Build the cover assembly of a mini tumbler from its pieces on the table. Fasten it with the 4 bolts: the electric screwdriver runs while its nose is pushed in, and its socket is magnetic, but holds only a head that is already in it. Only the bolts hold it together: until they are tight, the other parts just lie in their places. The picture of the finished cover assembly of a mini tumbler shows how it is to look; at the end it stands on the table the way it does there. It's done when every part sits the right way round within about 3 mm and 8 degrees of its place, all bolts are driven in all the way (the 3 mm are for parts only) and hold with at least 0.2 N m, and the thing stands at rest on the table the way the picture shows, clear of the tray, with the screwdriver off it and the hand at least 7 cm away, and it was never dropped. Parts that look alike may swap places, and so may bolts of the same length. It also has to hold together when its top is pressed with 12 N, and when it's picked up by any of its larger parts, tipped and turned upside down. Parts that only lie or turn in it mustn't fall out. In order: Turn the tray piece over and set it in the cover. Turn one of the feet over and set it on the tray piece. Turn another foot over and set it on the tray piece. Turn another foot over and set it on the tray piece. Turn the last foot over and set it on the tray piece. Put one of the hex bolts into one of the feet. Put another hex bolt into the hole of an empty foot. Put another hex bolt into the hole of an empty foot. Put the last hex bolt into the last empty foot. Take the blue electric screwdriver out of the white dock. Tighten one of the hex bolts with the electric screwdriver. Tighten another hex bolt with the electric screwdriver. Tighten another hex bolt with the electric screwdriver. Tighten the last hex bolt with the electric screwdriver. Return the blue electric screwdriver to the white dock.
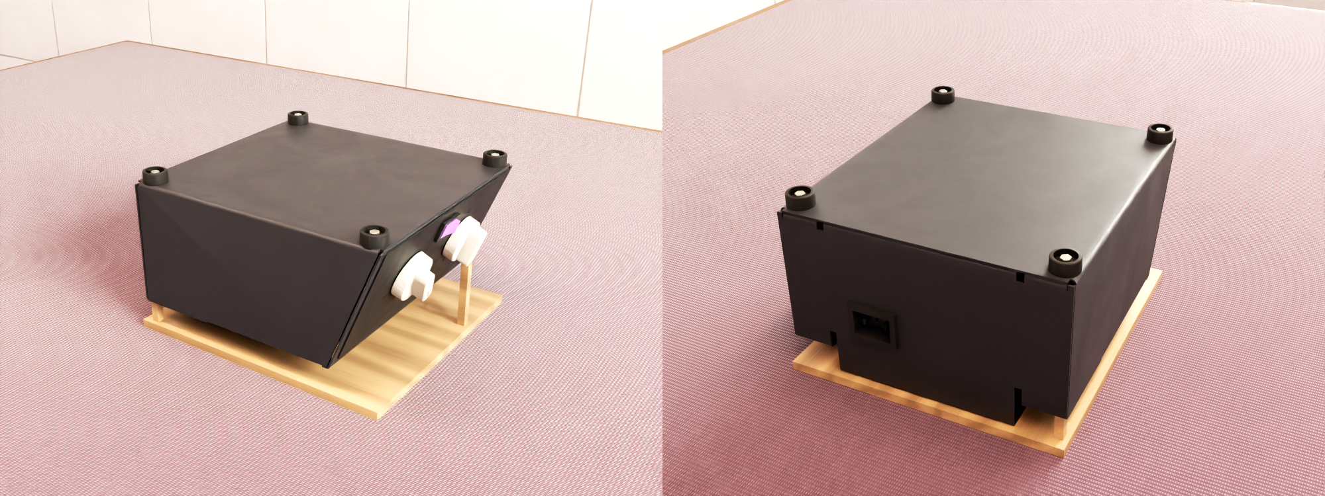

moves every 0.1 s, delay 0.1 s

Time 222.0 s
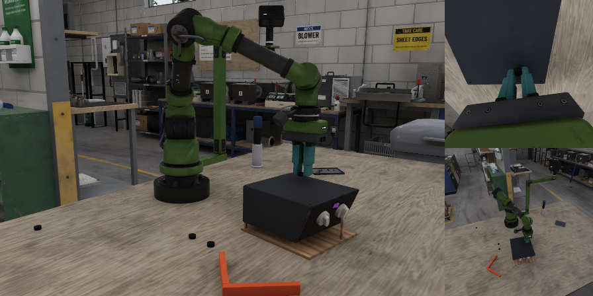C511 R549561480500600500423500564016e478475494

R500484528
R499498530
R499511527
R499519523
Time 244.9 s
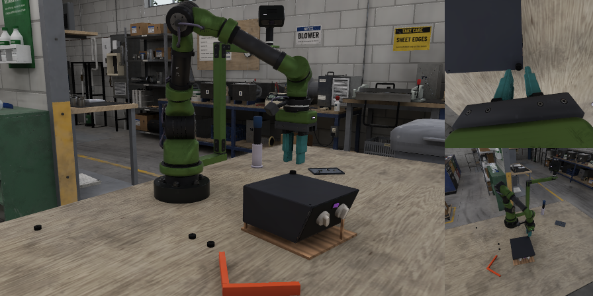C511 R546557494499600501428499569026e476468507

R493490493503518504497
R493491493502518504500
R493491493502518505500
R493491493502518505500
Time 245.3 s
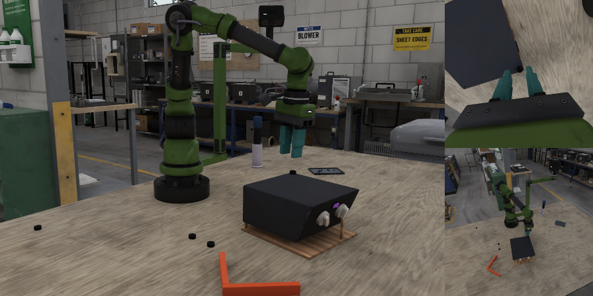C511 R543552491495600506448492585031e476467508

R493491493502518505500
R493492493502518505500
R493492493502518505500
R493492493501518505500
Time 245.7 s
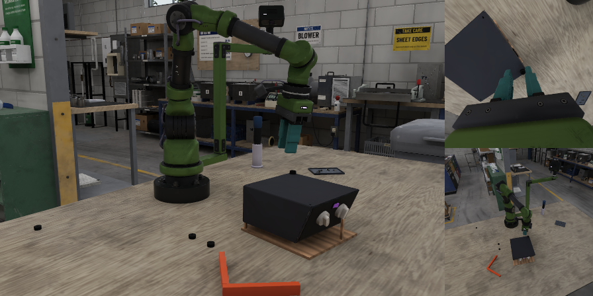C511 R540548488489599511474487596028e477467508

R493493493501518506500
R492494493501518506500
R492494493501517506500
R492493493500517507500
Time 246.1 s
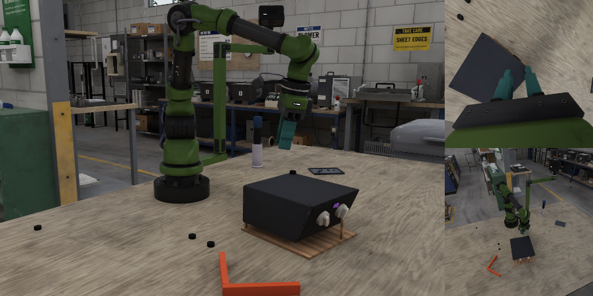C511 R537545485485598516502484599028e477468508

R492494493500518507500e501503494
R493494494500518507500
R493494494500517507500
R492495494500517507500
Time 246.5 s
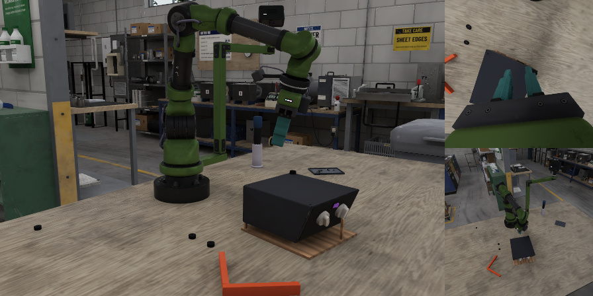C511 R533542482480596521530486594028e478469506

R492496493500517507500
R492496494499517507500
R492497494498517508500
R492498494498517509500
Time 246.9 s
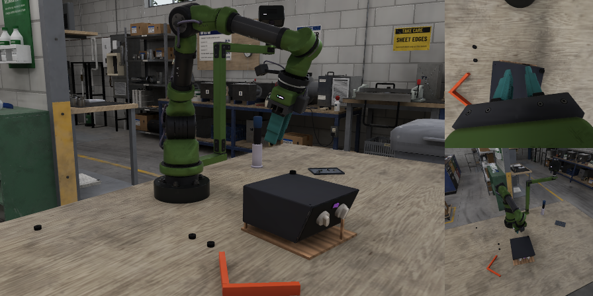C511 R530540480476594526554490584028e479469505

R492498494499516509500
R492498494499516509500
R492498494498517508500
R492498494498517508500
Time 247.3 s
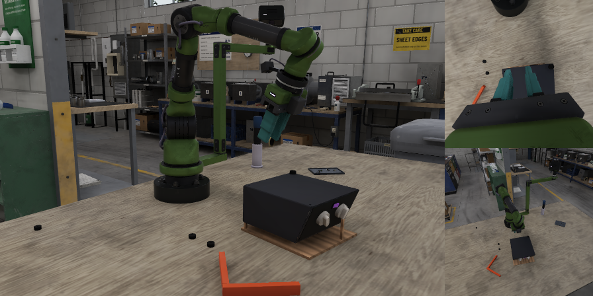C511 R526539477471591531574501568028e480470503

R492499494498516509500
R492500494497516510500
R492501494497516509500
R492501494497515509500
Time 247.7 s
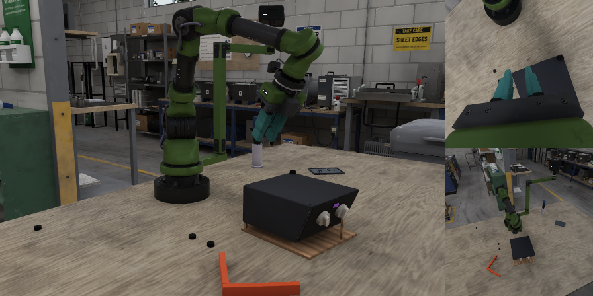C511 R523539475468588535587514547028e482471501

R492502494497515510500e501504492
R492502494496515510500
R492503494496516510500
R492503495496515510500
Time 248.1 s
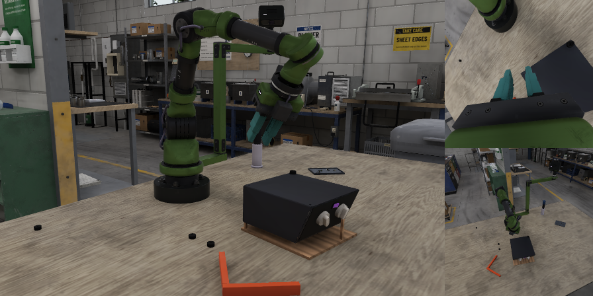C511 R519540472464585539593528525028e482473498

R492503495496515511500
R492504494496515511500
R492505494495515510500
R492505494495515510500
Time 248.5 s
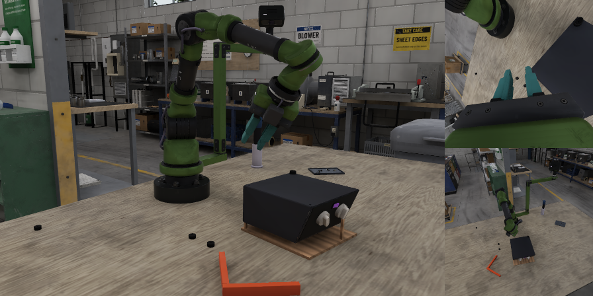C511 R516541469460581542590544501028e484475496

R492506494495514511500
R492506494495514511500
R492507494494514511500
R492508494494514511500
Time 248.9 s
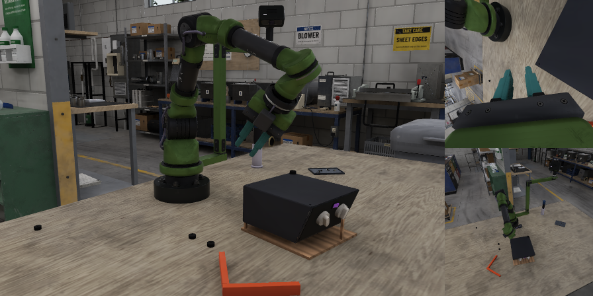C511 R513543467457578545579557478028e485476494

R492508494494513511500
R493507494493513511500
R493508494493514511500
R493509494494514511500
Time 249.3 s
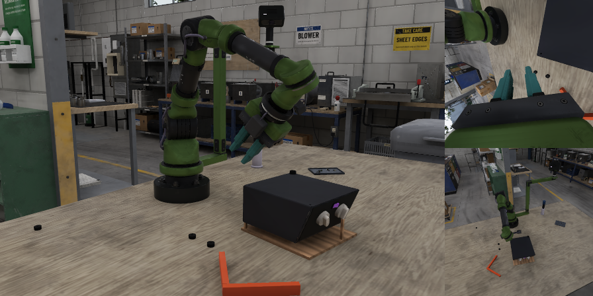C511 R509547464453575547562566458028e487478492

R492509494493513511500e501507492
R492509494493513512500
R493509494493513512500
R494510494492512511500
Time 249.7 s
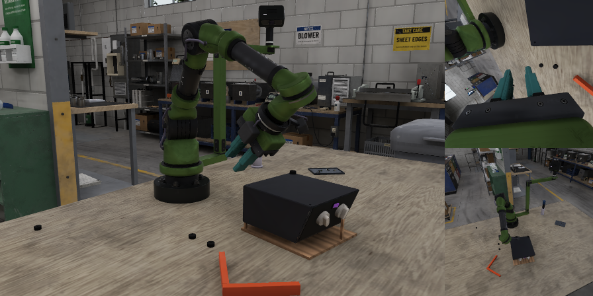C511 R506551462451571550540569440028e488481489

R493511494491512511500
R493511494491512511500
R493511494492512512500
R493511494492512512500
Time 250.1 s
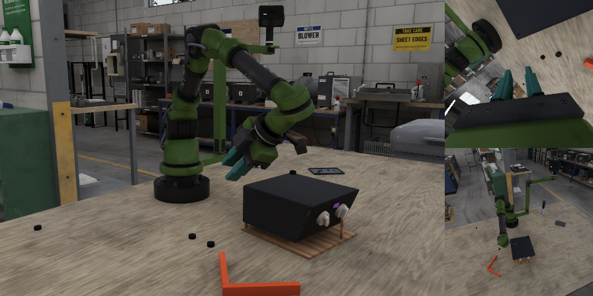C511 R503555459448569551516566426028e490484486

R493511494491512511500
R493511494491512511500
R493511494491512511500
R494512495491511512500
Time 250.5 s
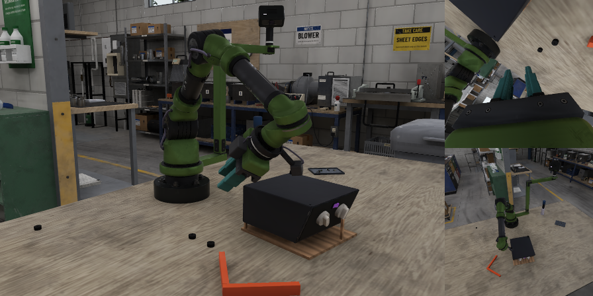C511 R500560456446566552490556418028e492487484

R494512494490511512500e501508493
R494512494490511511500
R494512494490511511500
R495513494490510511500
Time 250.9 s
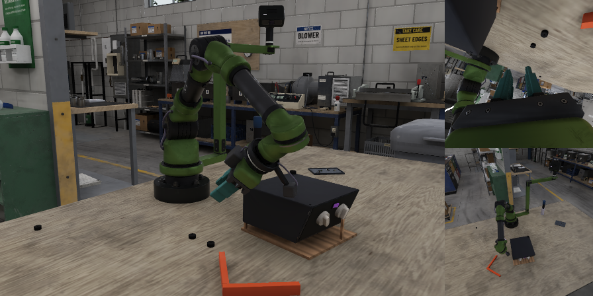C511 R497565454443564552467541415028e492490481

R495513493489510511500
R495513493489510511500
R494513494489510511500
R494513494490510511500
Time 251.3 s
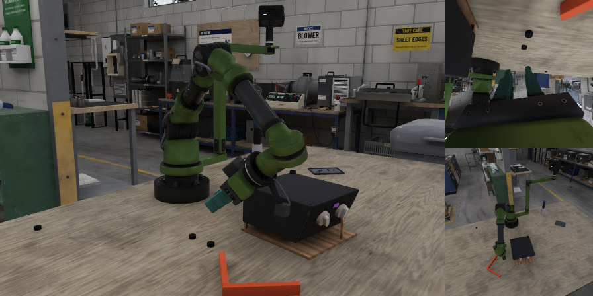C511 R495571451441562551449520416028e495494478

R496515495491509510500
R497520496494506507500
R498521498497503503500
R499517499499502501500
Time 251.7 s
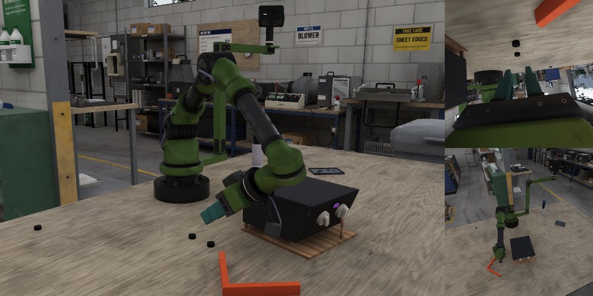C511 R493578449438560551437501422028e497500476

R500511500
R500505500
hold
hold
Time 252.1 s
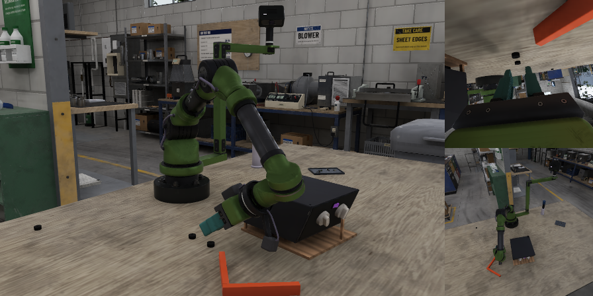C511 R493583449439560552436500423028e497503474

R500500500
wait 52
R500504500
R499514501
R499522502
R499519502
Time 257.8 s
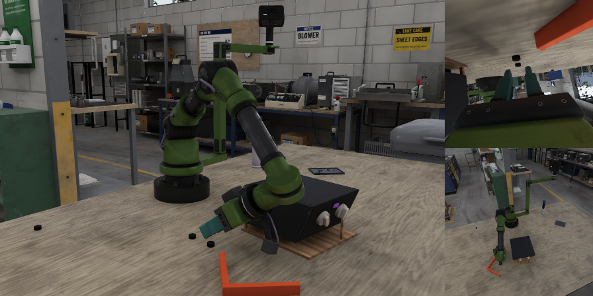C511 R493586449439560552436500423028e498504473

R499509500
hold
R500500500
hold
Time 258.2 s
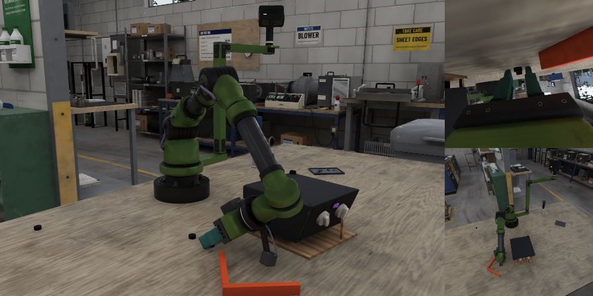C511 R492591449439560552436500423028e498507472

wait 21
R500500500500500500497
hold
hold
hold
R500500500500500500497
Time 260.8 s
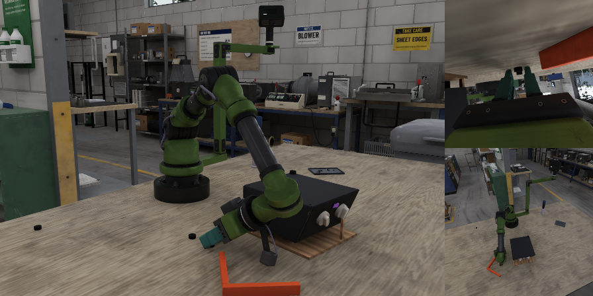C511 R492591449439560552436500423025e498507472

hold
R500500500500500500497
hold
R500500500500500500497
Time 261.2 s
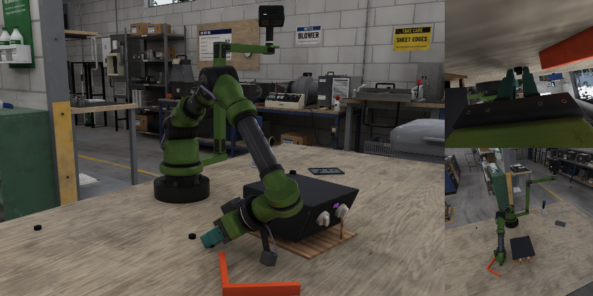C511 R492591449439560552436500423019e498507472

hold
R500500500500500500497
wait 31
R500499500
R500493500
R500484500
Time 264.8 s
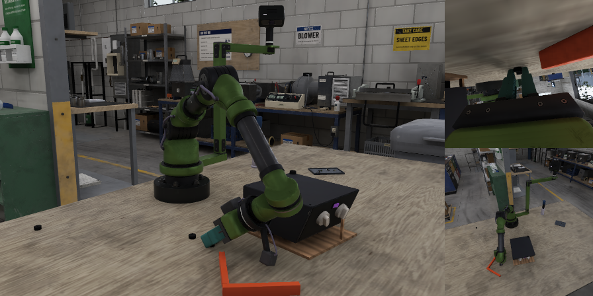C511 R492590449439560552436500423016e498507472

R501473500499499498500
R503465501499498496500
R507463502498495492500
R510465504496493488500
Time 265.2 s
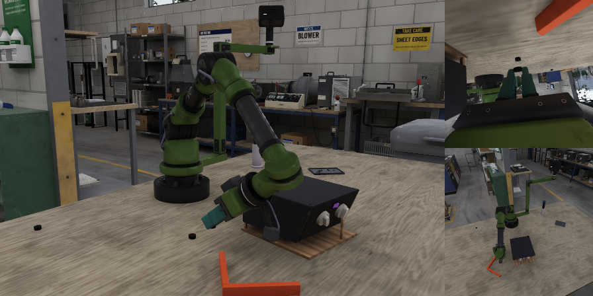C511 R493578449440563549438502422016e497499476

R512467504495492486500
R513468504496492485500
R513471504496492484500
R514474505495492484500
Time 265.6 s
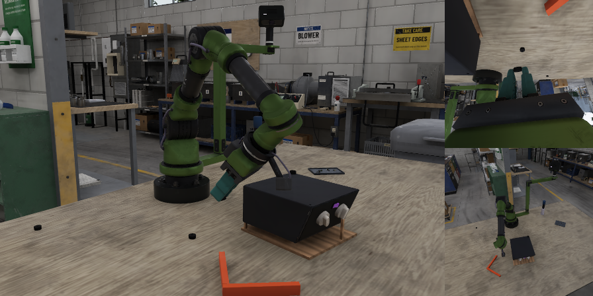C511 R499564451451578538449509415016e491484487

R515479505495492484500
R516483506495492485500
R517488507495492485500
R519492507495492484500
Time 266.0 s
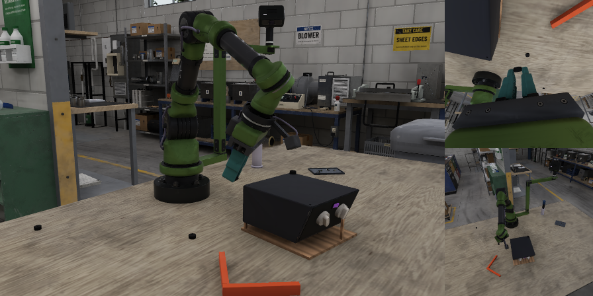C511 R505555454466591526462512408016e485474498

R519496508496491484500
R520499509496491484500
R520501509495492484500
R520501508495492484500
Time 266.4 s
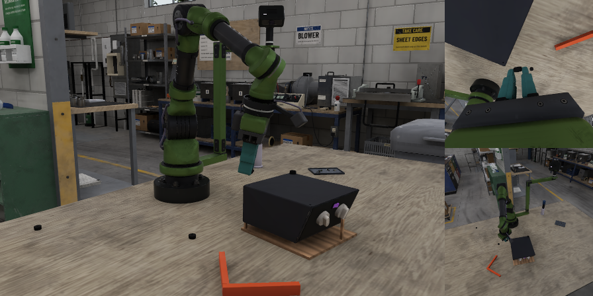C511 R514554457487598516478513403016e481469506

R520500508495492485500
R520500508495492485500
R521500509495492484500
R521500509495491484500
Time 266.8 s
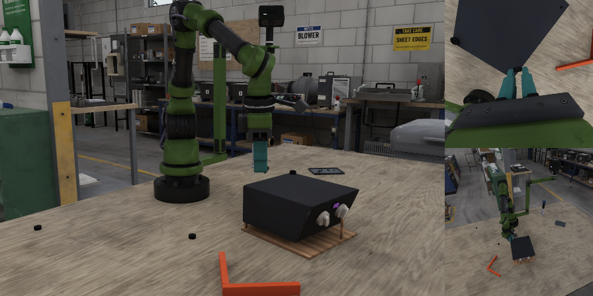C511 R522554461508599508493509401016e477466514

R521500509495491484500
R519501508496492485500
R514506506497494489500
R509512504498496493500
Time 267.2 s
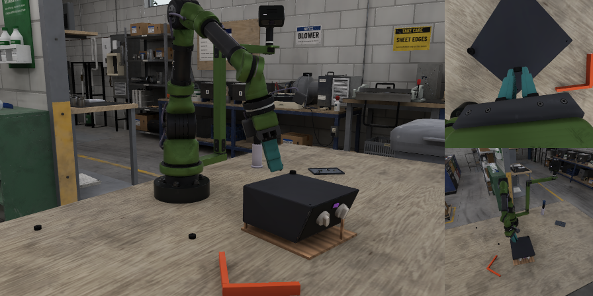C511 R531555465529596504506502400016e475464519

R504514502499498496500
R501512501
R500507501
R500503500
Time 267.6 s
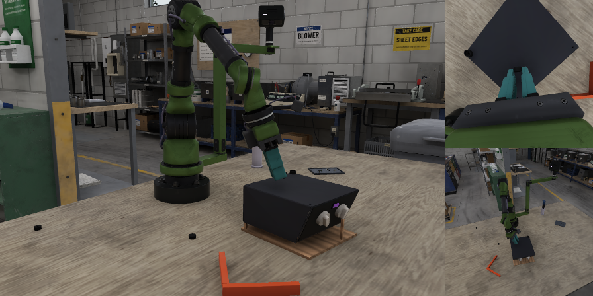C511 R533560466534594503509500400016e475464518

hold
hold
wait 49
R500501500
R500505501
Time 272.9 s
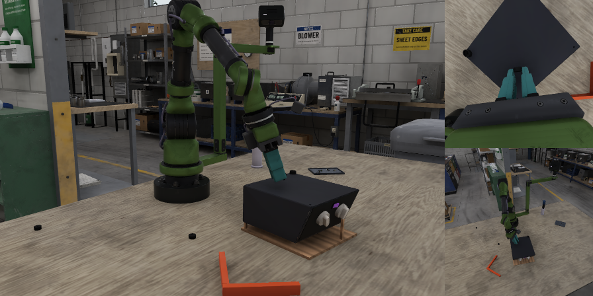C511 R533560465534594503509500400016e475464517

R500510502
R499510501
R499506500
hold
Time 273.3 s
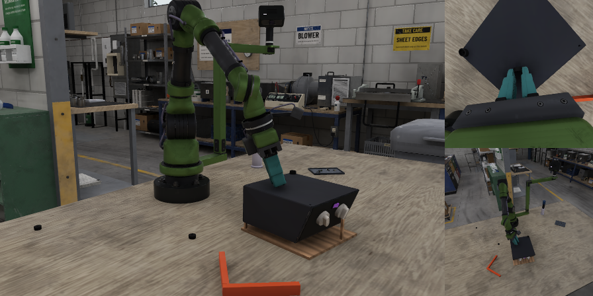C511 R532564466534594503509500400016e476465516

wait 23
R500500500500500500511
hold
hold
hold
hold
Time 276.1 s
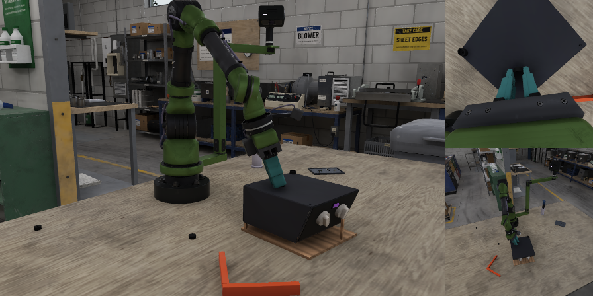C511 R532564466534594503509500400027e476465516

hold
hold
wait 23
R500498501
R500493501
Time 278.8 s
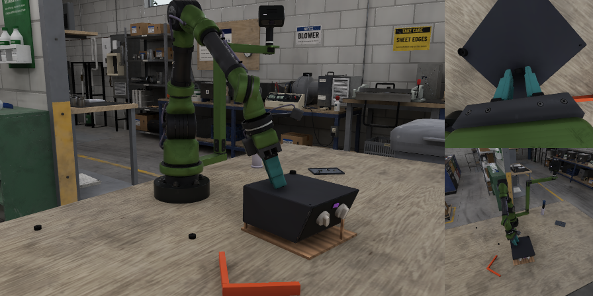C511 R532564466534594503509500400027e476465516

R502490501500500502500
R505490502499500506500
R508493504499500510500
R512497507499500514500
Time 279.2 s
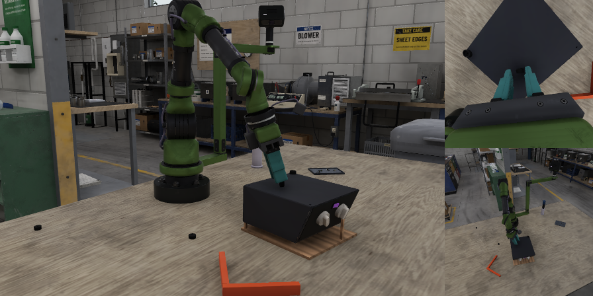C511 R533560466530595503509500400027e476464518

R514501509499500516500
R514502509499500516500
R510504507498500514500
R504506504499500508500
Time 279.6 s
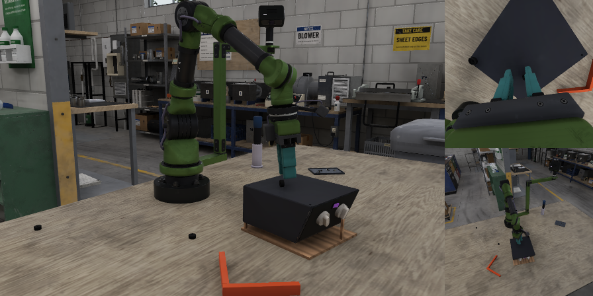C511 R539560470508600501509501400027e482466514

R499507502500500503500
R495505500500500501500
R493502500
R492499499
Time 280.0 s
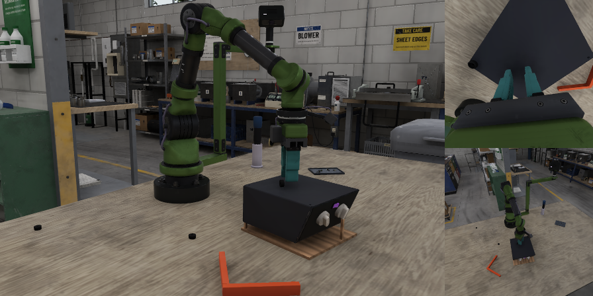C511 R539562471500600500509500400027e485467512

R493497499
R494493499
R494491498
R492495494
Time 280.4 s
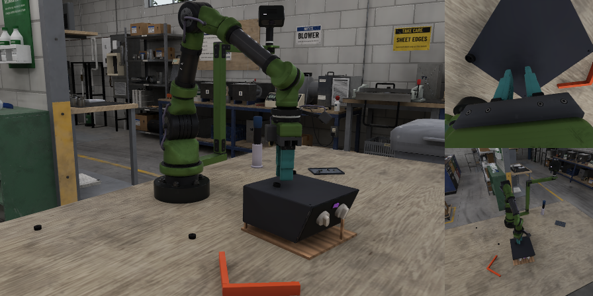C511 R536561471500600500509500400027e483466514

R489499491
R487501489
R488502490
R491502494
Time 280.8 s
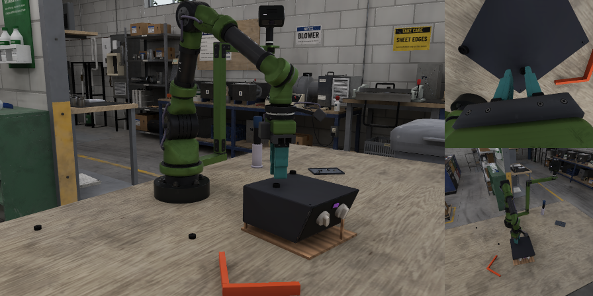C511 R532560467500600500509500400027e482466515

R495501497
hold
hold
hold
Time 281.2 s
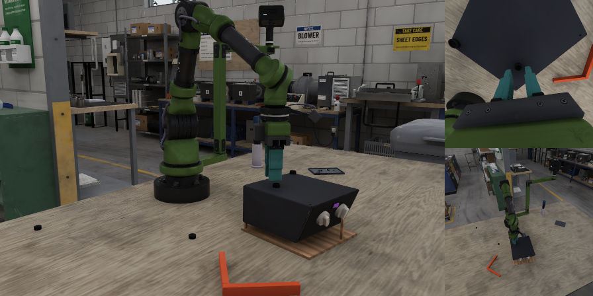C511 R529560465500600500509500400027e481466514

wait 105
R500502500
R501509500
R502515500
R502512500
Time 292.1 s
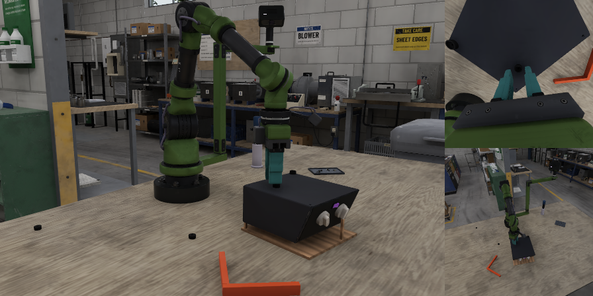C511 R529563465500600500509500400027e482466514

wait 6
R500500500500500500497
hold
hold
hold
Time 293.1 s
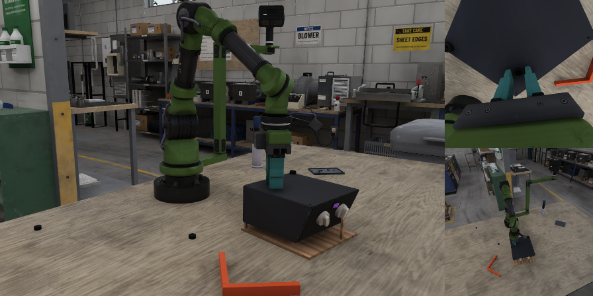C511 R530565465500600500509500400027e483467512

hold
R500500500500500500497
hold
R500500500500500500497
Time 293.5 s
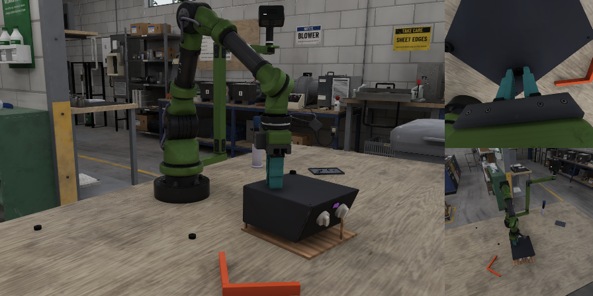C511 R530565465500600500509500400021e483467512

hold
R500500500500500500497
hold
R500500500500500500497
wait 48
R498496500500499500500
R493489500500497500500
